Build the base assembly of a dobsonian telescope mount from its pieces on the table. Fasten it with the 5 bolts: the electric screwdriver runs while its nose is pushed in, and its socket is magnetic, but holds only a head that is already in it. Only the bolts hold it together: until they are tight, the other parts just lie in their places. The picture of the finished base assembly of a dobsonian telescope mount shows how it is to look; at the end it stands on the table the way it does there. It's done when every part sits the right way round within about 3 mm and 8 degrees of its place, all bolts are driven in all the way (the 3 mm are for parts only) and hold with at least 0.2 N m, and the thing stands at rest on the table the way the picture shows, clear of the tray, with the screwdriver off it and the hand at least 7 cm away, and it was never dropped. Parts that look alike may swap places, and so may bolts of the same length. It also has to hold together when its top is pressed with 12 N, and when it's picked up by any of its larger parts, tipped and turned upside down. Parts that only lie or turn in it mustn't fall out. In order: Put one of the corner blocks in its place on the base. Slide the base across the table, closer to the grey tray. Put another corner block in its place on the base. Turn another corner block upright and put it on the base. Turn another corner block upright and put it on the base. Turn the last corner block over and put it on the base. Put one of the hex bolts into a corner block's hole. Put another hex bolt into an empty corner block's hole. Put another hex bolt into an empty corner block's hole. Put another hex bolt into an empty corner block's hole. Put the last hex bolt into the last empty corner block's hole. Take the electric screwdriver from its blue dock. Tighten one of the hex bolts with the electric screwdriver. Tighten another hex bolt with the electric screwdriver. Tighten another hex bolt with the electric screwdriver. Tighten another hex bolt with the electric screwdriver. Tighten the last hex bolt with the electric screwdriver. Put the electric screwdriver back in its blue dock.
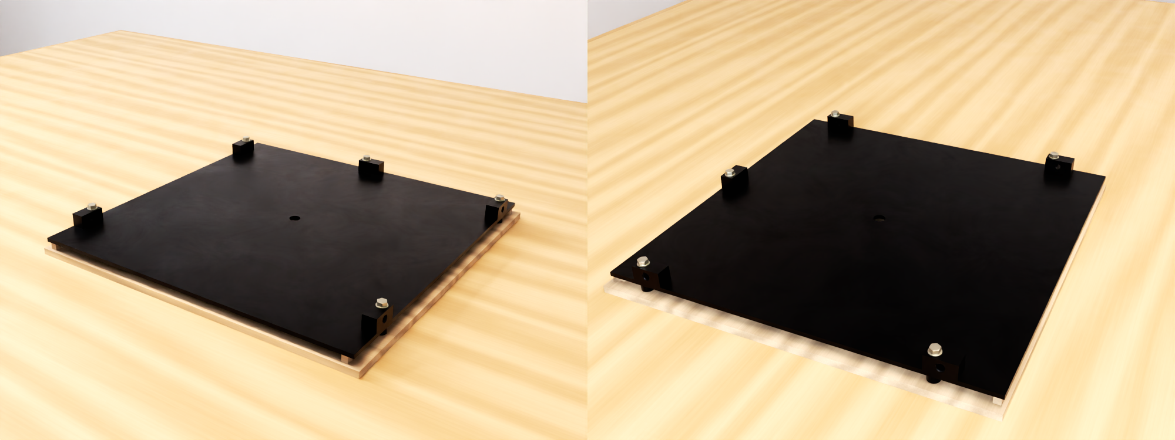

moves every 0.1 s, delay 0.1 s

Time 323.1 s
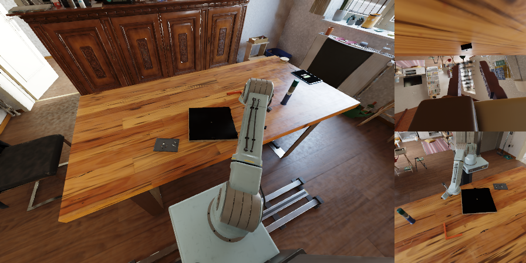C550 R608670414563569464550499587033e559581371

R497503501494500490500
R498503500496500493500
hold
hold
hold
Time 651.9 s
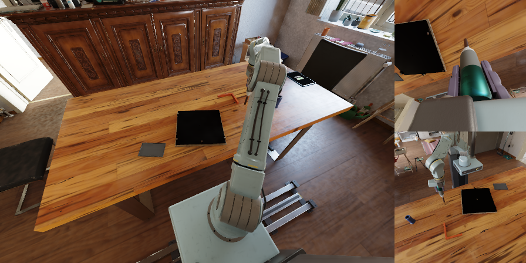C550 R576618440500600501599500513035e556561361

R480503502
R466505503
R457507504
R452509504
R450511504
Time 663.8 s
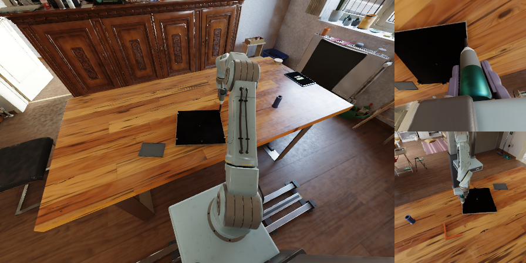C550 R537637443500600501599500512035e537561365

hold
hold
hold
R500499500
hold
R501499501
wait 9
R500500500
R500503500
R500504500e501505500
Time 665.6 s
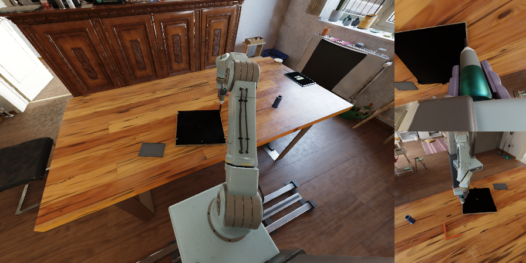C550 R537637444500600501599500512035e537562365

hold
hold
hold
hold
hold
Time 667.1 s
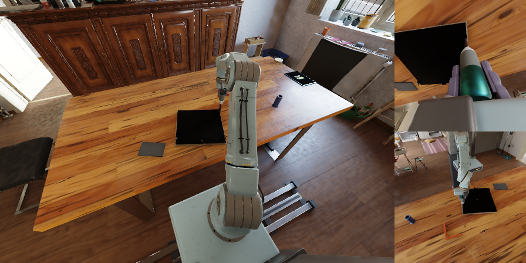C550 R537637444500600501599500513035e538562365

hold
R500503500
hold
hold
R501503500
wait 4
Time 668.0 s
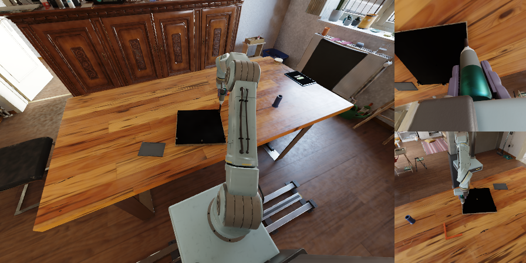C550 R537637444500600501599500513035e538562365

R500504500
hold
hold
R501502500
hold
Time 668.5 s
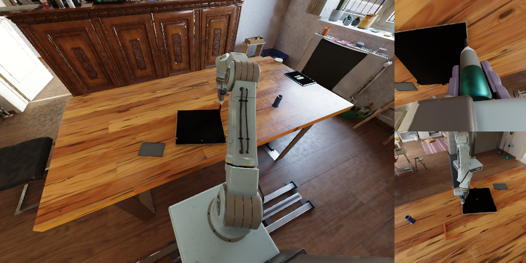C550 R537638444500600501599500513035e537562366

hold
hold
Re492500500
hold
hold
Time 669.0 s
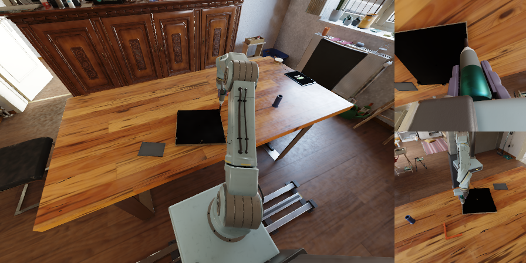C550 R537638444499600501599500512035e537562365

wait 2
R500502500
R500503500
R500504500
hold
R501503500
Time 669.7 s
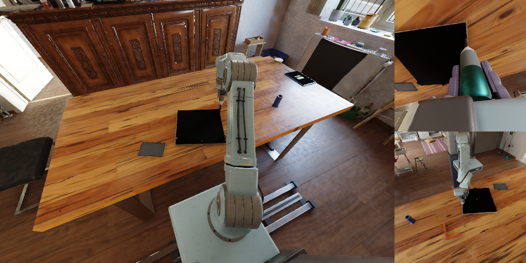C550 R537638444500600501599500512035e536562366

R501503500
R501504500
hold
hold
R500504500
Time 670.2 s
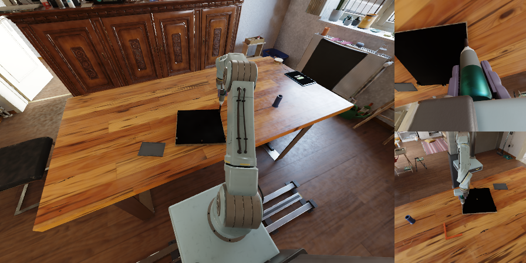C550 R537638444500600501599500513035e536562366

hold
hold
hold
hold
hold
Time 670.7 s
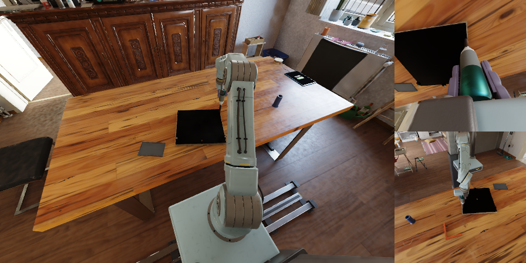C550 R537639444500600501599500512035e536562366

hold
hold
hold
Re494501501
hold
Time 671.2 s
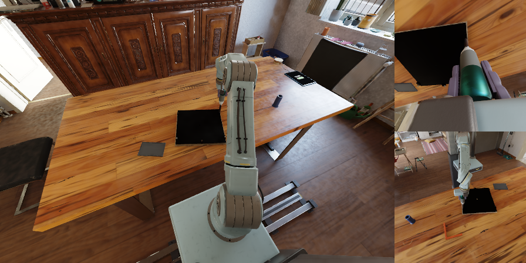C550 R537639444500600501599500512035e536562366

R500503500
hold
hold
hold
R500504500
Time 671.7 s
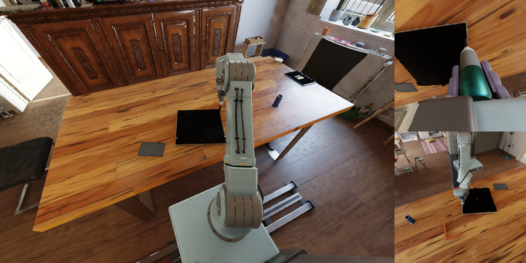C550 R537639444500600501599500512035e534562366

hold
R500504500
R500504500
hold
R501505500
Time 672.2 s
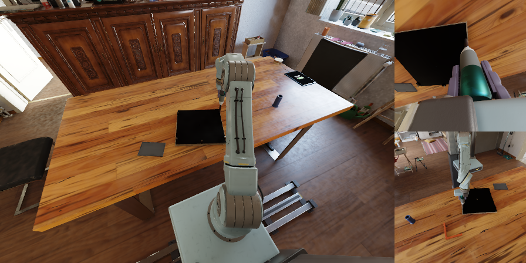C550 R537639444500600501599500512035e534562366

hold
hold
R500504500500501499500
hold
R500505500
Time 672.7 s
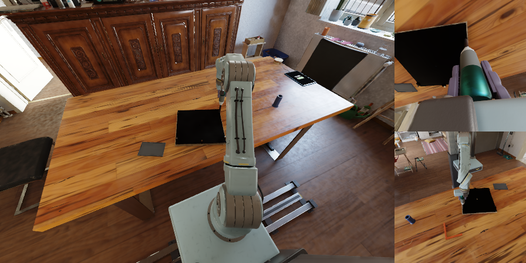C550 R537640444500600501599500512035e534562366

hold
hold
hold
R501505500
R501505501500501500500
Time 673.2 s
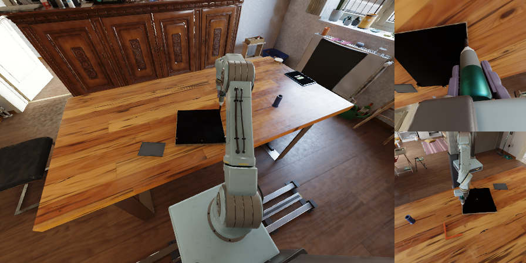C550 R537640444500600502599500512035e534562366

hold
hold
hold
R500505500
R500500500500501500500
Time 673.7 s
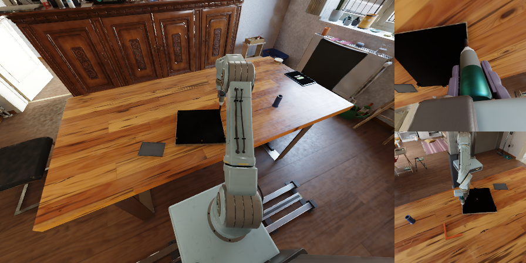C550 R537640444500600501599500512035e534563366

hold
hold
hold
hold
hold
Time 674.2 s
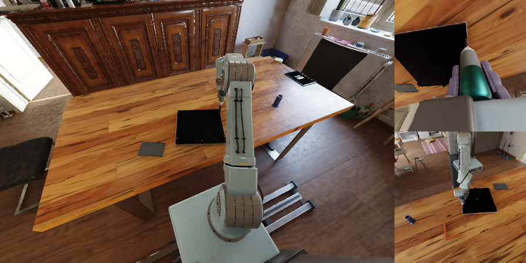C550 R537639444500600501599500511035e534562366

hold
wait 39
R500499500
R500489500
R494480499500498500500
R480473497500494500500
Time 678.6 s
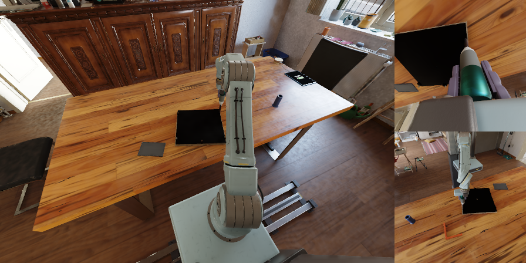C550 R537639444500600501599500511035e534562366

R465478497500491500500
R455484497500489499500
R452488496500488499500
R451490496500488500500
R451493496500488501500
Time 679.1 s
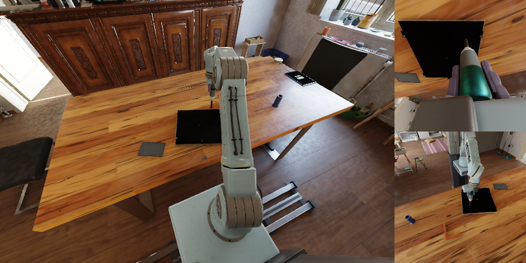C550 R521629442500600501597500525035e525558363

R451494496500488500500
R451496496500488500500
R451497497500488500500
R452498497500487500500
R452499497500488500500
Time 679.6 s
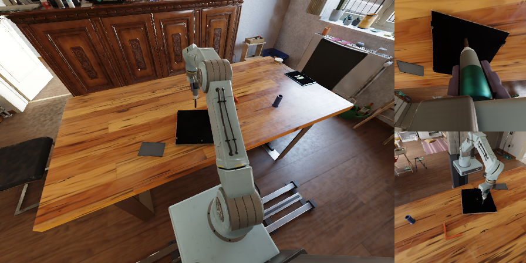C550 R492626440499600501587500549035e513560363

R453502497500488500500
R454505497500488500500
R461508497500490500500
R473510498500494500500
R485509499501497500500
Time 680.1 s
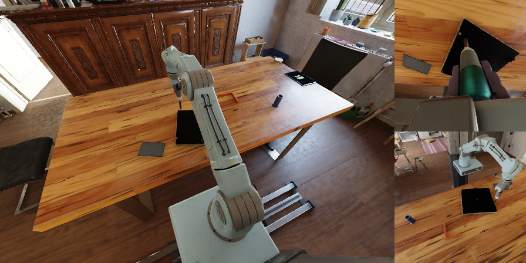C550 R467628439500600500575500567035e499569364

R494504500501498500500
hold
R501499500
hold
hold
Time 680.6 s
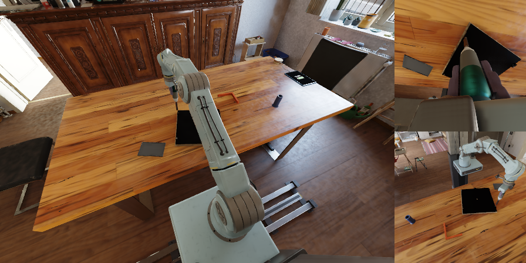C550 R463631439499600501572500569035e497571365

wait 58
R500500500
R500503500
R501506499
R502508499
R502508500
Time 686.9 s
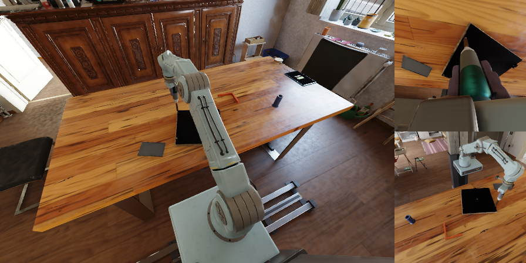C550 R463633439499600501572500569035e497571365

R501506501
R500503500
R500501500
hold
R500499500
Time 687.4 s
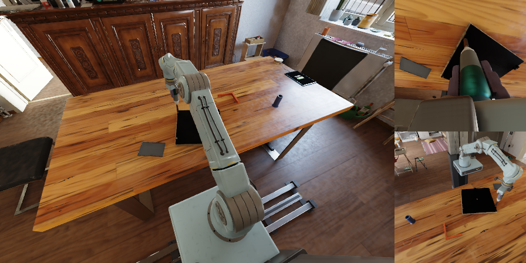C550 R464636439499600501572500569035e497572365

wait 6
R500500500
R500502500
R500504500e501506501
R500503499
hold
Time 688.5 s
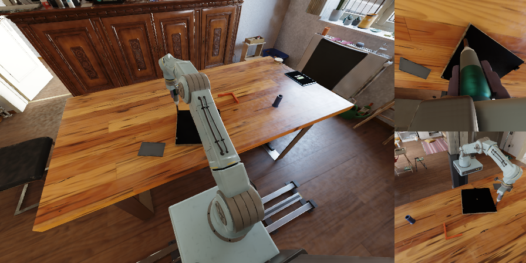C550 R464636439499600501572500569035e498572366

hold
hold
hold
R500499500
hold
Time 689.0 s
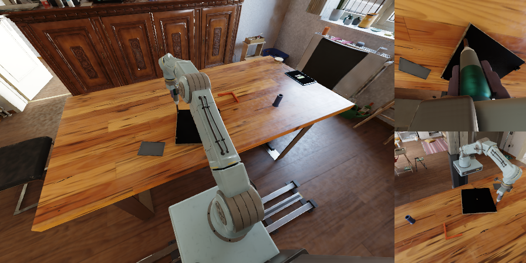C550 R464636439499600501572500569035e498572365

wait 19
R499499499
hold
hold
hold
hold
hold
hold
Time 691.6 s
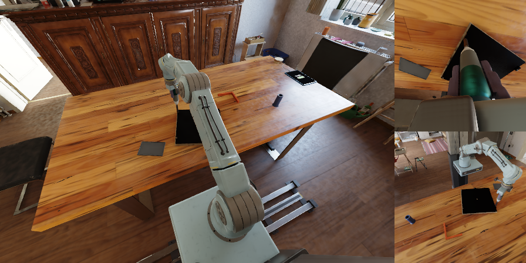C550 R463636439499600501572500569035e498572365

hold
hold
hold
hold
R500500500
R500501500
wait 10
R500501500
R500502500
R500503500
R499503500
R499503500
R500504500
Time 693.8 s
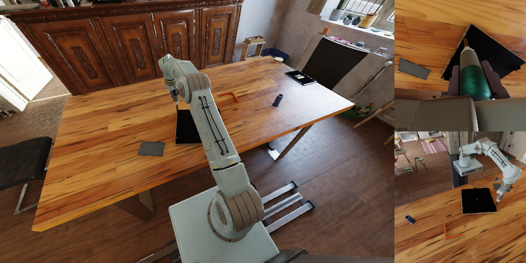C550 R463636439500600501572500569035e498572365

hold
hold
R500504501
hold
hold
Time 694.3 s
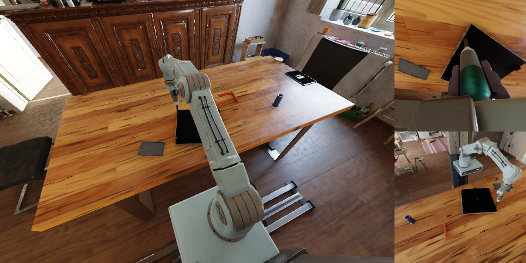C550 R463637439500600501572499569035e498572366

hold
R499504500
hold
R500504500
hold
